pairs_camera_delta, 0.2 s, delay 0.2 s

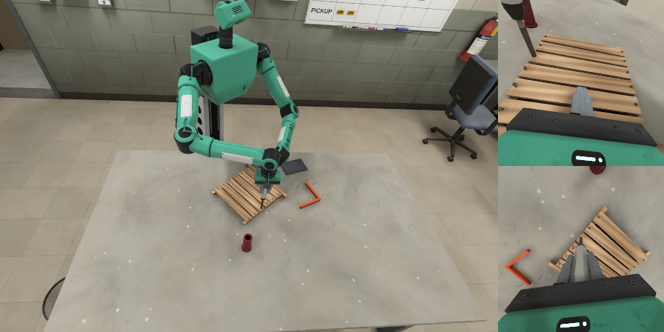R 74 115 1210, -8 69 72, -99 -1 -10, 27. L 43 95 1408, -64 77 -2, -69 -56 46, 0. Base. Camera 1127, 8 -68 -73

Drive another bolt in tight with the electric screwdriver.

R: position x=+11 y=-17 z=-7 rotation rx=+0.1 ry=+0.0 rz=+0.1 grip=-13 | L: position x=+0 y=+6 z=+7 rotation rx=+0.9 ry=+0.5 rz=-0.4 | base forward=+0 left=+0 turn_left=+0.0
